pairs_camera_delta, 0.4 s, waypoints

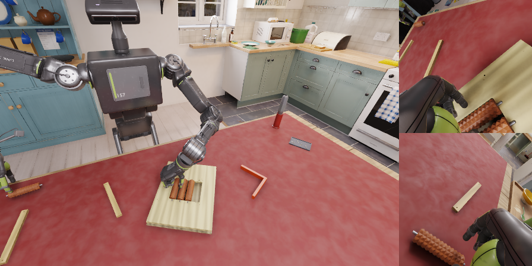R -747 206 738, -3 81 59, 51 52 -69, 26, tips 15 19 124, 15 75 126, 7 44 74, -10 41 66, -22 39 60. L -107 219 781, 8 86 51, 99 0 -15, 22, tips 15 -22 124, 15 -74 125, 7 -44 73, -10 -39 64, -21 -39 57. Base. Camera 681, 3 -81 -58

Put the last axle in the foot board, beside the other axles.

R: position x=+0 y=+0 z=+0 grip=-1 thumb thumb_x=+0 thumb_y=+0 thumb_z=+0 middle middle_x=+0 middle_y=+0 middle_z=+0 ring ring_x=+0 ring_y=+0 ring_z=+0 little little_x=+0 little_y=+0 little_z=-1 | L: position x=+5 y=-14 z=-18 grip=-3 thumb thumb_x=+0 thumb_y=-2 thumb_z=+0 index index_x=+0 index_y=+4 index_z=+1 middle middle_x=+0 middle_y=+0 middle_z=+1 ring ring_x=+0 ring_y=+0 ring_z=+2 little little_x=+0 little_y=+0 little_z=+2
